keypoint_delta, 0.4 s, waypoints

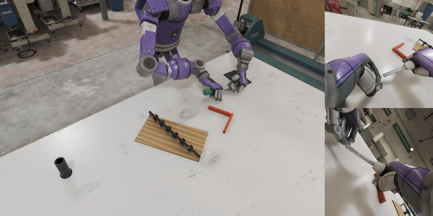R 292 813 890, 7 82 -57, 69 -45 -56, 0, tips 35 63 103, 20 37 69, 5 36 68, -9 33 62. L 391 820 1004, -68 70 -21, -51 -24 83, 0, tips 18 -41 106, 19 -54 107, 6 -45 63, -10 -43 56. Base. Camera 1596, 0 69 72, 100 -1 0

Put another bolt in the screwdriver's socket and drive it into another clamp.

R499499500502500501502500501t499501499i502509489m500507489r499510491 L495498497498498503503500496t500498499i501503497m500500502r500502502 B500499500
